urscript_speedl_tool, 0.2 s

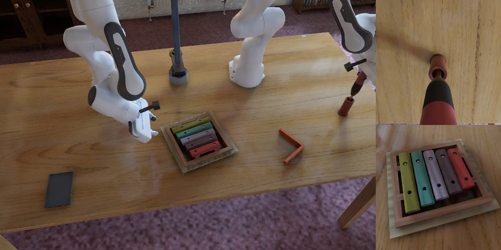R -136 979 817, 70 71 11, 16 0 -99, 60. L 744 907 1025, -1 100 0, -16 0 99, 35. Camera 1137, 0 77 64, 100 0 0

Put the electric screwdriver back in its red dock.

speedl(in_tool([0.000, 0.000, 0.000, 0.00, 0.00, 0.00]), a=5) # right
rq_move(64) # right
speedl(in_tool([-0.002, 0.002, 0.108, 0.00, 0.00, 0.00]), a=5) # left
rq_move(174) # left
